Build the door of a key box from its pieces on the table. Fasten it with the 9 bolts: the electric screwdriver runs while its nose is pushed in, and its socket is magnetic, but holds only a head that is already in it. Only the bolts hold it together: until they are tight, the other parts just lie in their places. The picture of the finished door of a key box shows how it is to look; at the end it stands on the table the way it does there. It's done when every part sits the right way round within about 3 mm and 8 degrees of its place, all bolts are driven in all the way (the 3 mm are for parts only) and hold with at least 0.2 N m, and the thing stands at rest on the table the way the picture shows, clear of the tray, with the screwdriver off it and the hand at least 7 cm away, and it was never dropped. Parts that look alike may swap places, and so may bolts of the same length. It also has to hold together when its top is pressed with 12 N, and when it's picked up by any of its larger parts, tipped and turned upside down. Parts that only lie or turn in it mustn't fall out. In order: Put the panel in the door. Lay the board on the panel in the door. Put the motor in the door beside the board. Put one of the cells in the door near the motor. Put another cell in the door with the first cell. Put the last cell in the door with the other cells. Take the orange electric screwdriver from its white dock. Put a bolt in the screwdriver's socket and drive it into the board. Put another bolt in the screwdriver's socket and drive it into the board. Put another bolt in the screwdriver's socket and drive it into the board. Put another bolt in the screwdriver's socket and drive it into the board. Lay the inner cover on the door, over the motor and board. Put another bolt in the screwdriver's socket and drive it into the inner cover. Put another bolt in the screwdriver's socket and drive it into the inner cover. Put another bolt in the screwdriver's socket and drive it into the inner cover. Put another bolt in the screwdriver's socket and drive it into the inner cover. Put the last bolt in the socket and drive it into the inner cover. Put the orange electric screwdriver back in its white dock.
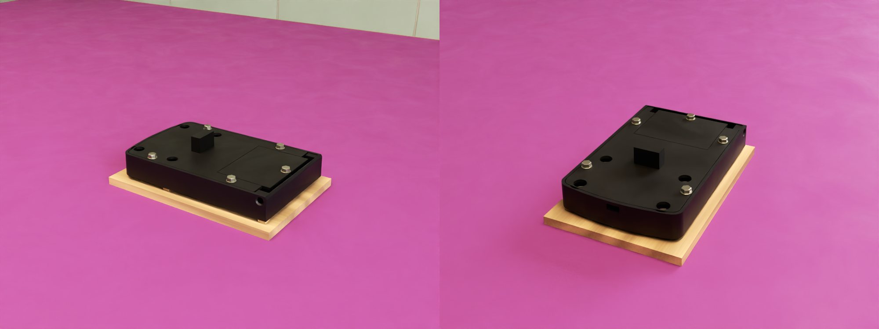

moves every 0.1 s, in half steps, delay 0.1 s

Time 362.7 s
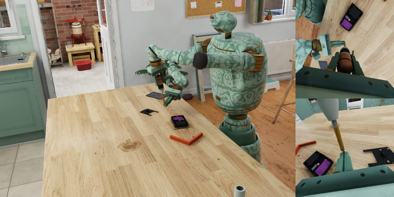C521 R518680676441548435426500567002e537636780 L513641670514598517417521448035e566595622

hold
L500498500
hold
L503498501
L503498501
L503500501
hold
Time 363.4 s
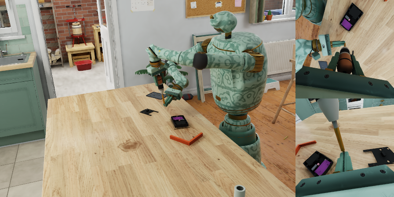C521 R518680676441548435426500567002e537636780 L512641670514598517417521448035e566595622

hold
L502498499
L503500501
hold
hold
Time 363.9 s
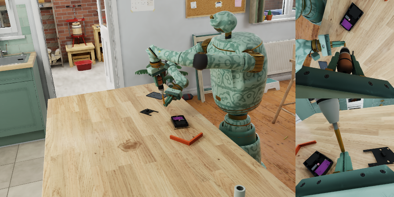C521 R518680676441548435426500567002e537636780 L513642670514598517417521448035e566596621

L503498501
L503500501
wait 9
L500496500
L500494500
L500494500
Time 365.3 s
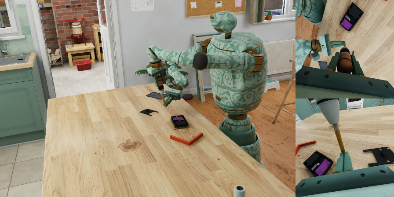C521 R518680676441548436426500567002e537636780 L513642670514598517417521448035e566596621

L500496500501500502500
L502498499
L502500499
L503500501
hold
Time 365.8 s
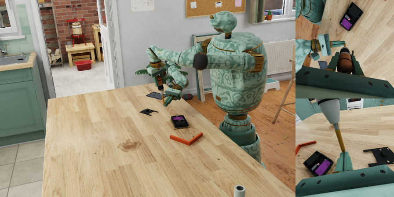C521 R518680676441548435426500567002e537636780 L512642670513598517417520448035e566596621

hold
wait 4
L503494501
hold
hold
L502500499
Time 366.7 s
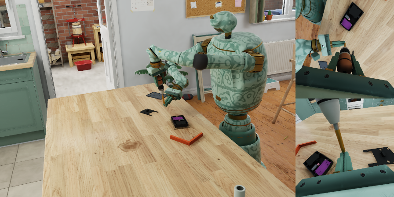C521 R518680676441548435426500567002e537636780 L513642670513598517417520448035e566596621

L503502501
hold
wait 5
L503502501
L503506501
L504510503
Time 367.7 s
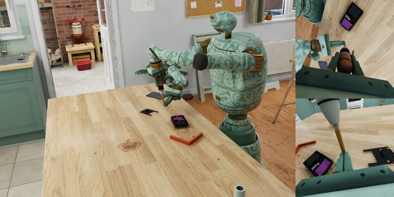C521 R518680676441549436426500567002e537636780 L513643670513598517417520448035e566596621

L504512503
L504510503
hold
hold
hold
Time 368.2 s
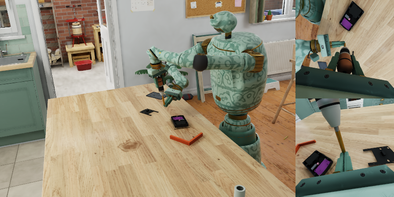C521 R518681676441549436426500568002e537636780 L513644670513598517417520448035e566597620

L503498501
L503494501
hold
hold
hold
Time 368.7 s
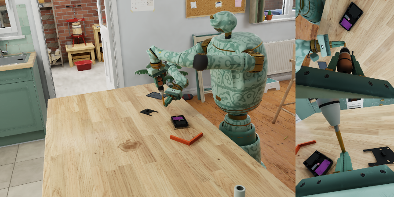C521 R518680676441549436426500567001e537636780 L513643670512598517417519448035e566597620

hold
hold
R500498500500500500514
R500498500500500500506
hold
hold
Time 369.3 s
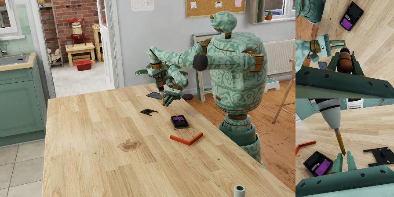C521 R518680676441549436426500567010e537635780 L513644670513598517417520448035e566597620

R503500501500500500505 L500492500
L500490500
L500488500
L500486500
L501486497
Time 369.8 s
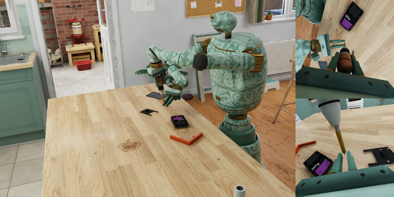C521 R518680676441549436426500567015e537635780 L513643670513598517417520448035e566597621

hold
hold
hold
hold
hold
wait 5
